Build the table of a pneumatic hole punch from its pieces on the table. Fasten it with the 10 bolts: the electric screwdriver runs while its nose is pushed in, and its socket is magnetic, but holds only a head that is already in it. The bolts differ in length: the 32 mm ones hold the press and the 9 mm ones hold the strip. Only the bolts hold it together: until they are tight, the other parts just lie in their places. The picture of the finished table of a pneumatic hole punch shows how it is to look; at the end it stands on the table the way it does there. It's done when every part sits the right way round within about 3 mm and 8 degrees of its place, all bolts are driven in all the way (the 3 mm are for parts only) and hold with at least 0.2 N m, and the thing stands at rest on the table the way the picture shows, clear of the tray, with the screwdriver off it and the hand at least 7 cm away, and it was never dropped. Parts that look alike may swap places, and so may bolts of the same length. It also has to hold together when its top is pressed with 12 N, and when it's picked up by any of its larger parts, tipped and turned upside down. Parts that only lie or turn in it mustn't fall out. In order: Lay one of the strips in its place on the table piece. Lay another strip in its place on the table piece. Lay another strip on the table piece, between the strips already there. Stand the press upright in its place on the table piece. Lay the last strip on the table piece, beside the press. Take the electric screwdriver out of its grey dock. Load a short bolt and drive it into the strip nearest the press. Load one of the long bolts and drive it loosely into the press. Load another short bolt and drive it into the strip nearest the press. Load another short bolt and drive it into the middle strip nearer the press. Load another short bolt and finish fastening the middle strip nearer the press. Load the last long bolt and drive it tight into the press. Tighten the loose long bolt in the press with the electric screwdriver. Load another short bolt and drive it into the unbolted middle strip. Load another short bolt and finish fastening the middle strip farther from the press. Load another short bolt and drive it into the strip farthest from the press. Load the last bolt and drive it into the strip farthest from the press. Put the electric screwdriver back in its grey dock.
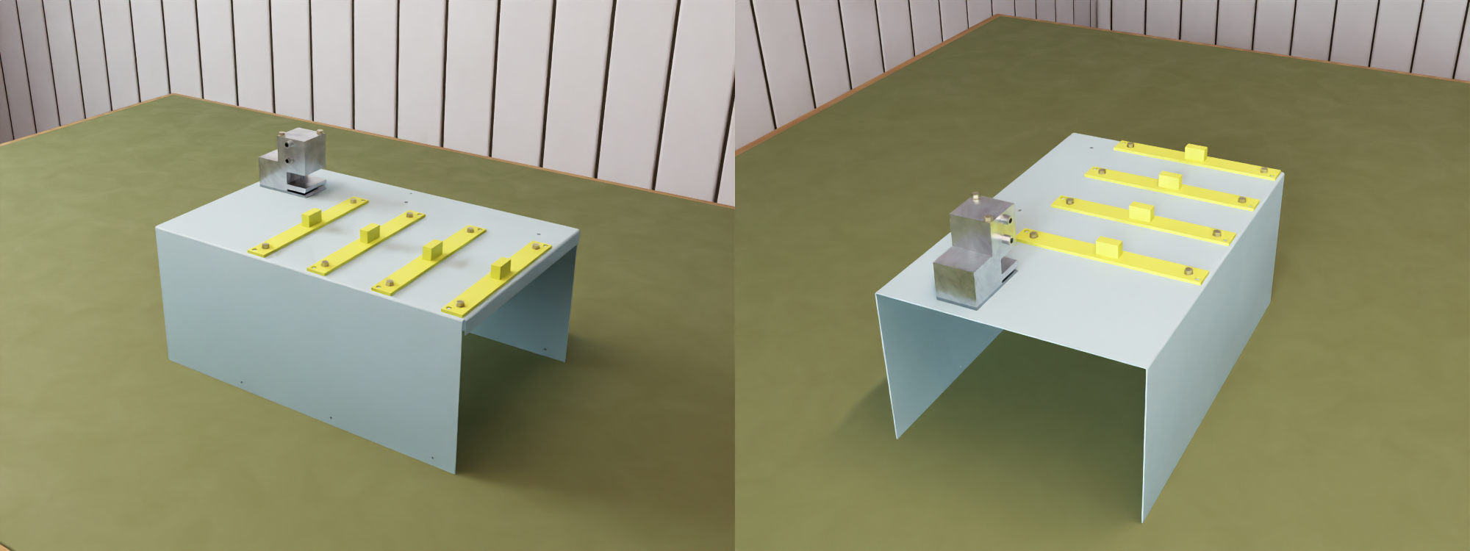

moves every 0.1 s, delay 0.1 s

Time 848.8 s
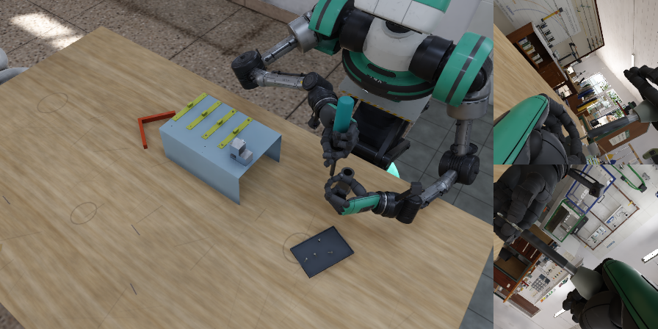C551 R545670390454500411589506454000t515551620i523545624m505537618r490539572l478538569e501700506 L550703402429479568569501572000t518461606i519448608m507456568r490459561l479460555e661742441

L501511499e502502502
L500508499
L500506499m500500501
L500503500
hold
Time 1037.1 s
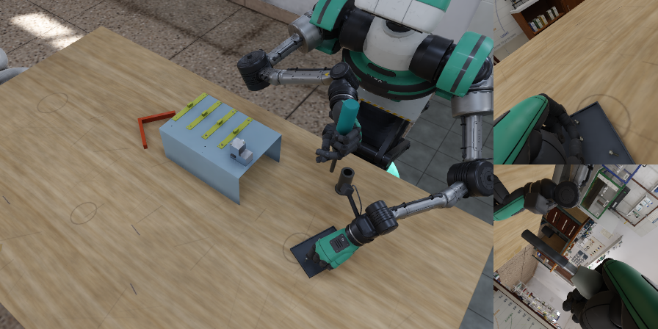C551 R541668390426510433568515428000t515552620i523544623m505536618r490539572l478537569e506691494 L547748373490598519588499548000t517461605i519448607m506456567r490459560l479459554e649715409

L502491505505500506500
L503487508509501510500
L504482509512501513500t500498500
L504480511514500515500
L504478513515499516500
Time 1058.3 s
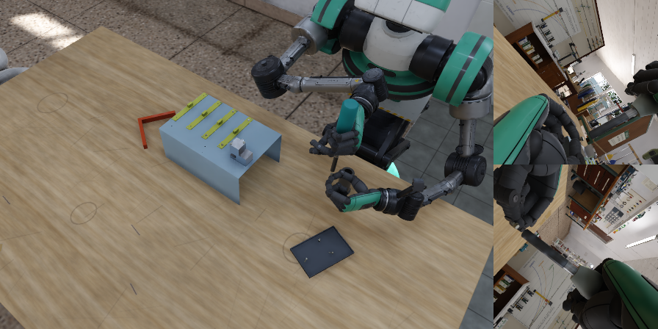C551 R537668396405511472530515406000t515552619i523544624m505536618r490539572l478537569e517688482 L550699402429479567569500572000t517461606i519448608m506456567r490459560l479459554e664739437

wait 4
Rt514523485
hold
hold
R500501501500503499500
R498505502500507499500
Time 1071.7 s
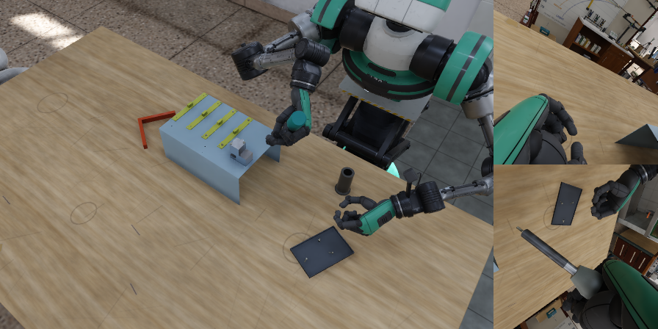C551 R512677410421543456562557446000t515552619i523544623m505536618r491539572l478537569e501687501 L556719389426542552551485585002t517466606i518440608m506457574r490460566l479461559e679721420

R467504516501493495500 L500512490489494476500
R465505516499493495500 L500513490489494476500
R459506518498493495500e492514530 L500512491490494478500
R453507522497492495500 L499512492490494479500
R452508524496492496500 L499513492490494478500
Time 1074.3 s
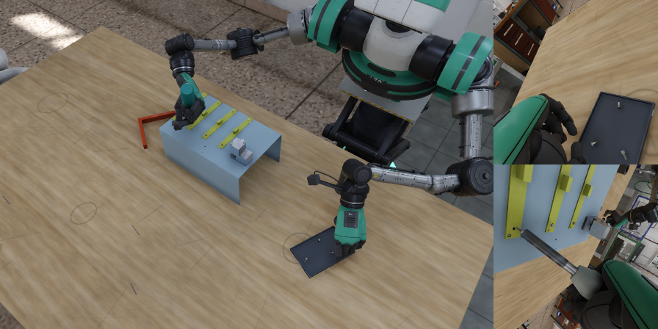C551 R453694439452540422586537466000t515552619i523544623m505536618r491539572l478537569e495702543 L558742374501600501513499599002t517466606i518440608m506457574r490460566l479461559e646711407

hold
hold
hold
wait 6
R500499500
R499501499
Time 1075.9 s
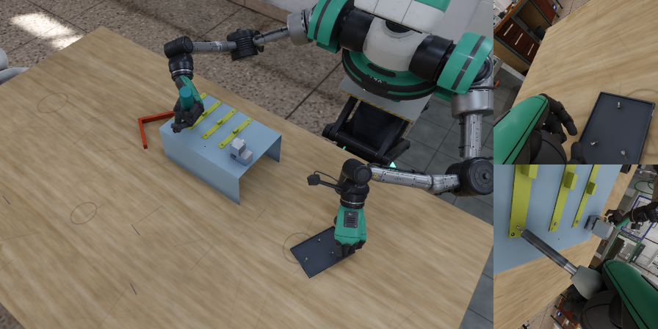C551 R452696438452540422586537466000t515552619i523544623m505536618r491539572l478537569e495703542 L558742374501600501513499599002t517466606i518440608m506457574r490460566l479461559e646711407

R500502500
hold
R502501500
R502501499
R501501499
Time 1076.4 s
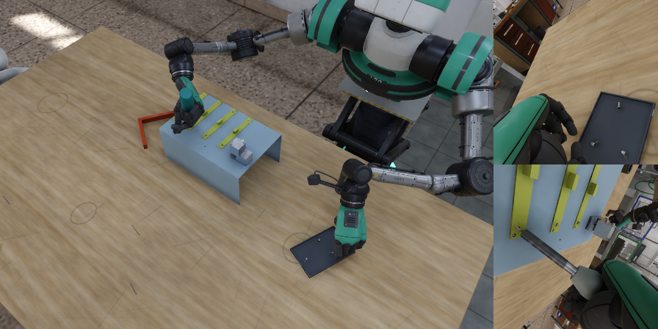C551 R452697438452541422586537466000t515552619i523544623m505536618r490539572l478537569e495703542 L558741374501600501513499599002t517466606i518440608m506457574r490460566l479461559e646711407

R500501498
R500500499
R501499499
R500499499
R500498499498501500500
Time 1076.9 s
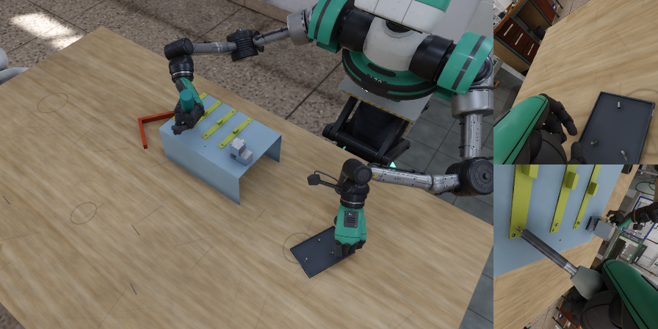C551 R453697438452541423587537467000t515552619i523544623m505536618r491539572l478537569e495703541 L558742374501600501513499599002t517466606i518440608m506457574r490460566l479461559e646711407

R499496503494501499500
R499493508489500498500
R498491512486500497500
R498490513485500497500
R497490514485500497500
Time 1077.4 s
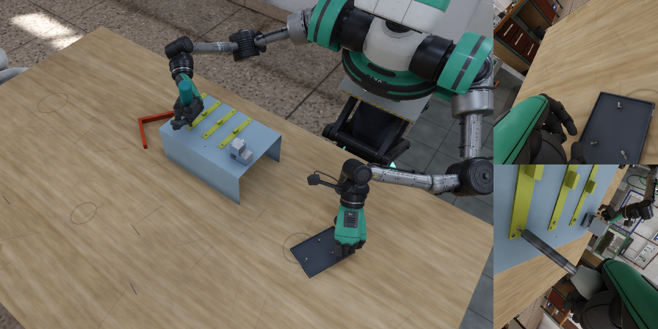C551 R452694441453531417587530461000t515552619i523544623m505536618r491539572l478537569e497706546 L558741374501600501513499599002t517466606i518440608m506457574r490460566l479461559e646711407

R497492514485500497500
R497494513487500497500
R498496511489500497500
R499497508493500498500
R500498504497500499500
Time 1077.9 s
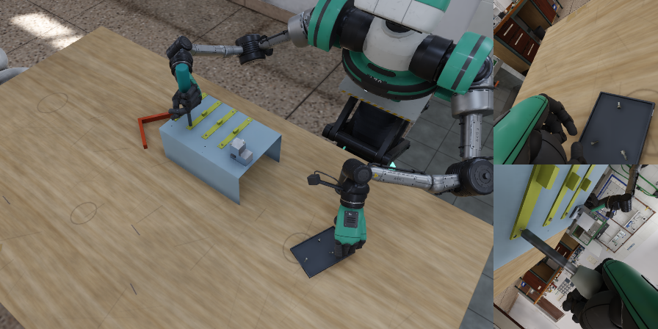C551 R450691447454512412588515456000t515552619i523544623m505536618r491539572l478537569e502714551 L558741374501600501513499599002t517466606i518440608m506457574r490460566l479461559e646711407

hold
R501499501
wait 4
R500501500
R500503500
R501505501
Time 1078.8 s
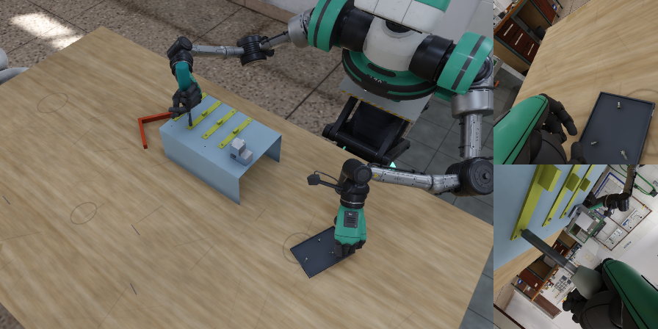C551 R450691448454511412588514455000t515552619i523544623m505536618r491539572l478537569e503715552 L558741374501600501513499599002t517466606i518440608m506457574r490460566l479461559e646711407

R500506500
R500504500
hold
R500504500
hold
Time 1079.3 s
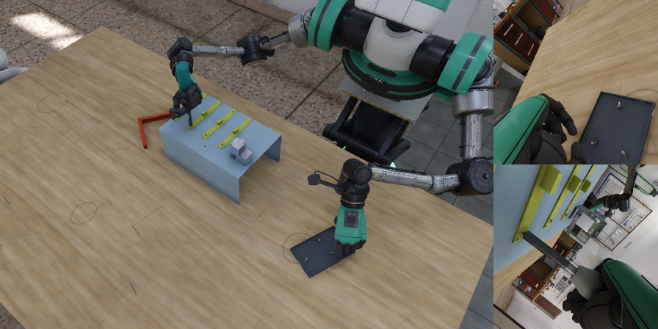C551 R451691448454512412588515455000t515552619i523544623m505536618r490539572l478537569e503715552 L558741374501600501513499599002t517466606i518440608m506457574r490460566l479461559e646711407

hold
hold
hold
R500504501
hold
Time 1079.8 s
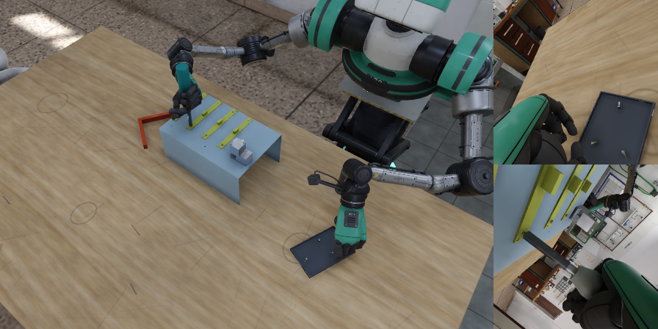C551 R451692448454512412588515455000t515552619i523544623m505536618r490539572l478537569e503715552 L558741374501600501513499599002t517466606i518440608m506457574r490460566l479461559e646711407

hold
hold
R500504500
hold
hold
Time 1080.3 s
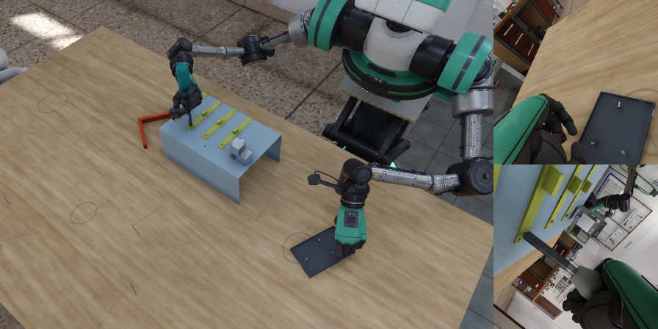C551 R451692448454512412588515455000t515552619i523544623m505536618r490539572l478537569e503715552 L558741374501600501513499599002t517466606i518440608m506457574r490460566l479461559e646711407

R500504500
hold
hold
hold
R500504500
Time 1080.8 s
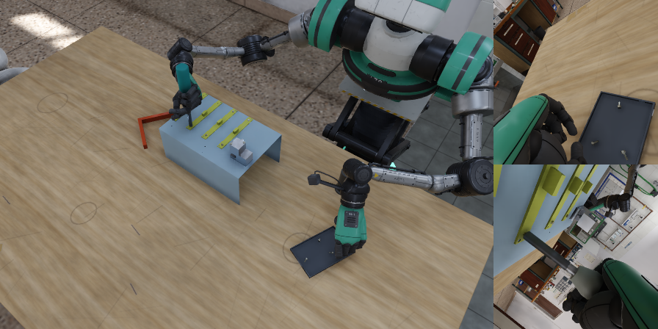C551 R451692448454512412588515455000t515552619i523544623m505536618r490539572l478537569e503716552 L558741374501600501513499599002t517466606i518440608m506457574r490460566l479461559e646711407

hold
hold
R500504500
hold
hold
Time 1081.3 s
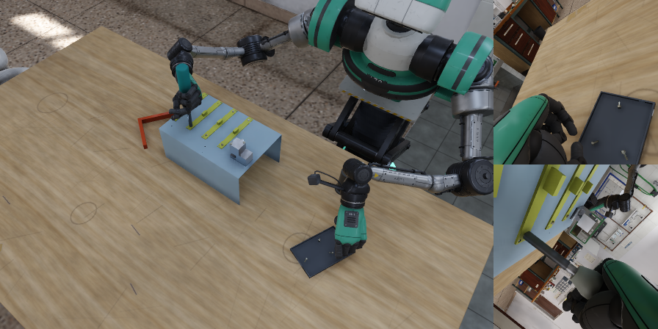C551 R451692448454512412588515455000t515552619i523544623m505536618r490539572l478537569e503716552 L558741374501600501513499599002t517466606i518440608m506457574r490460566l479461559e646711407

R500504500
hold
hold
R500504500
hold
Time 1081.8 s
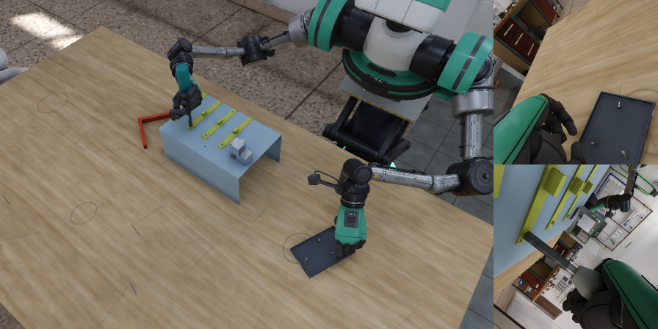C551 R450692448454512412588515455000t515552619i523544623m505536618r490539572l478537569e503716552 L558741374501600501513499599002t517466606i518440608m506457574r490460566l479461559e646711407

hold
R500504500
R500505500
hold
hold
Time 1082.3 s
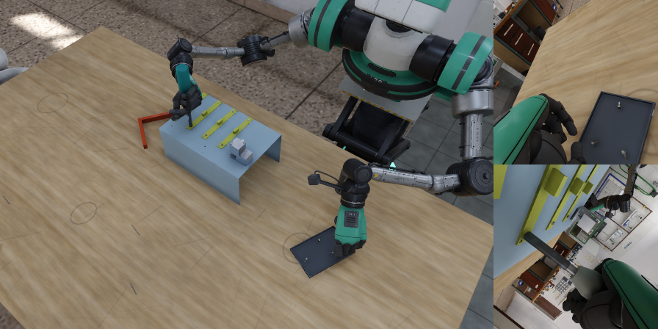C551 R451693448454512412588514456000t515552619i523544623m505536618r490539572l478537569e504716552 L558741374501600501513499599002t517466606i518440608m506457574r490460566l479461559e646711407

hold
hold
Re516529463
hold
R500504499
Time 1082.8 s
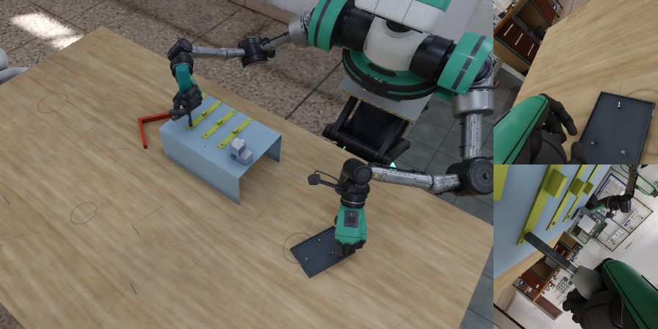C551 R451692448454511412588515456000t515552619i523544623m505536618r490539572l478537569e505719547 L558741374501600501513499599002t517466606i518440608m506457574r490460566l479461559e646711407

R500499500
R501496501
R501494501
R501491501
R501487500
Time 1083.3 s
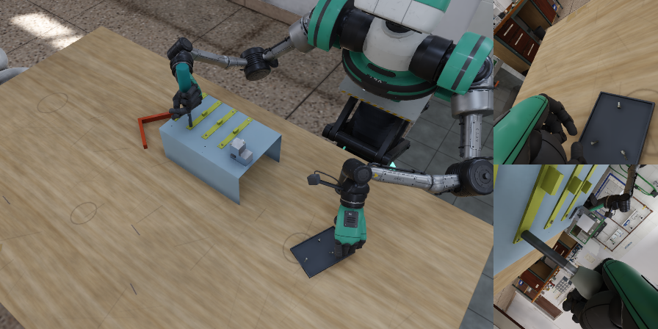C551 R451692448454512412588515456000t515552619i523544623m505536618r490539572l478537569e506722542 L558742374501600501513499599002t517466606i518440608m506457574r490460566l479461559e646711407

R501488500
hold
hold
hold
hold
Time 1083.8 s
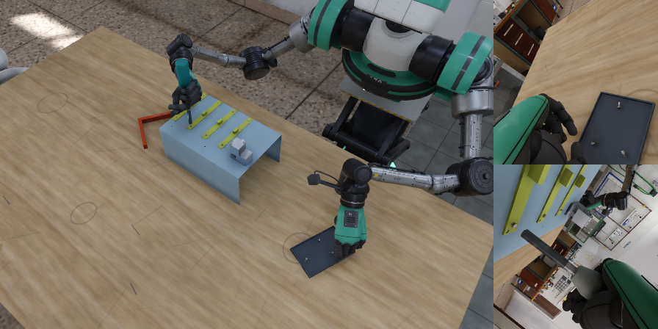C551 R451688447454511412588515455000t515552619i523544623m505536618r490539572l478537569e505721541 L558741374501600501513499599002t517466606i518440608m506457574r490460566l479461559e646711407

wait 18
R500498501
hold
hold
hold
hold
hold
hold
hold
hold
hold
hold
hold
L501497500
L501493500
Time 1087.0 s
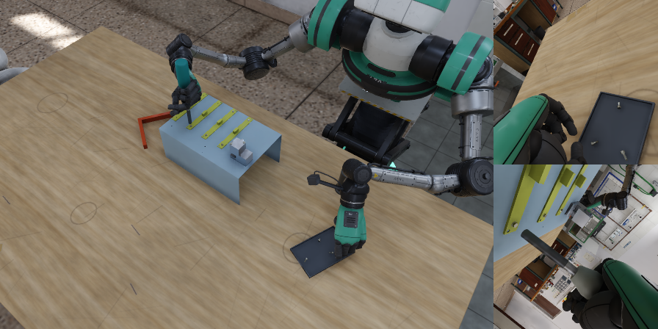C551 R450688448454511412588515455000t515552619i523544623m505536618r490539572l478537569e505721541 L558742374501600501513499599002t517466606i518440608m506457574r490460566l479461559e646711407

L501485500e499491496
L501476500
L501469499
L500468500
L499471501
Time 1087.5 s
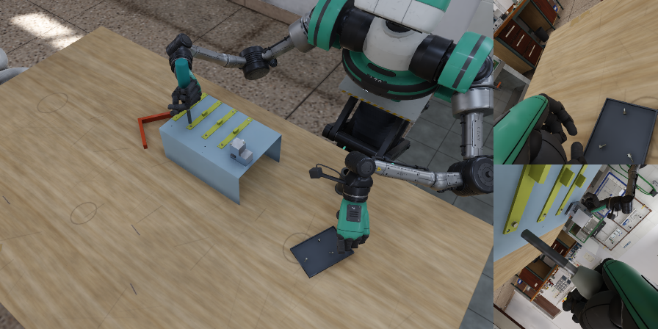C551 R450688448454511412588515455000t515552619i523544623m505536618r490539572l478537569e505720541 L558733374501600501512499599002t517466606i518440608m506457574r490460566l479461559e645707406

L499478502
L500486502
hold
hold
hold
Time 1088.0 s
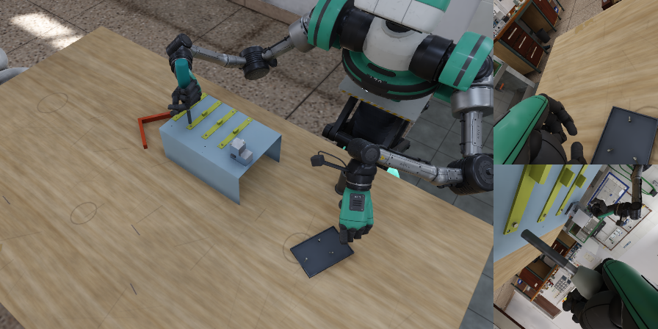C551 R450688448454511412588515455000t515552619i523544623m505536618r490539572l478537569e505720541 L558723374501600501513499599002t517466606i518440608m506457574r490460566l479461559e642704404

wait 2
L501499500 B500499500
B500492500
B500480500
B499467500
B499456500
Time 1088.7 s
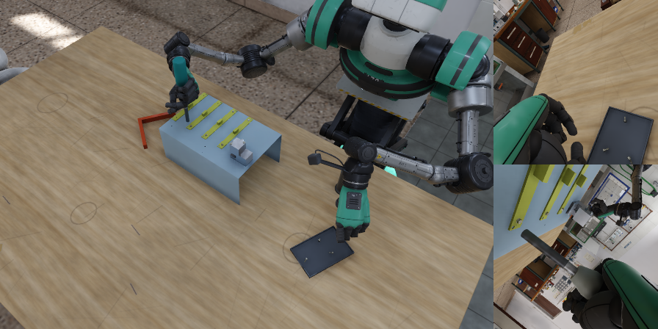C551 R447687450454511412588515455000t515552619i523544623m505536618r490539572l478537569e503720544 L555723377500600501512499599002t517466606i518440608m506457574r490460566l479461559e640704407

B499449500
B499445500
B498443500
B498445501
B499450501
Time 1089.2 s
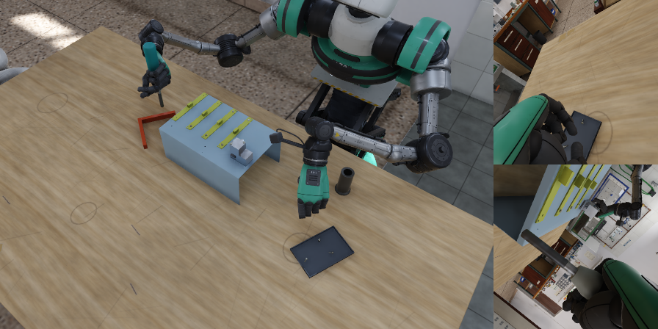C551 R425688467454511412588515455000t515552619i523544623m505536618r490539572l478537569e482720560 L532723394501600501513499599002t517466606i518440608m506457574r490460566l479461559e619704423

B499459500
B499469500
B500482500
hold
hold
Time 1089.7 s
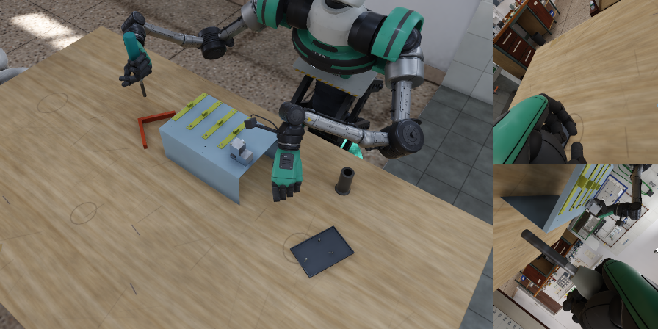C551 R411688478454511412588514456000t515552619i523544623m505536618r490539572l478537569e467720571 L519723405501600501512499599002t517466606i518440608m506457574r490460566l479461559e604704434

hold
hold
hold
hold
hold
